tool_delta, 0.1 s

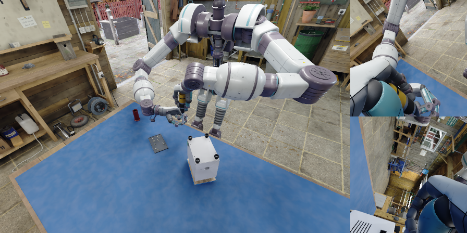R 16 645 708, 56 19 -80, 83 -13 55, 0, tips 25 50 133, 28 67 135, 9 55 83. L 17 517 714, -1 100 0, 55 0 -84, 27, tips 22 -33 153, 33 -78 154, 9 -81 154. Base. Camera 843, -3 64 77, 100 5 0

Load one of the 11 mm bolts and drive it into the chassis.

R500500500500500500501t500502499i501497498m500500500 L503499500500500494485t503468489i497515495m499518493 B500500500
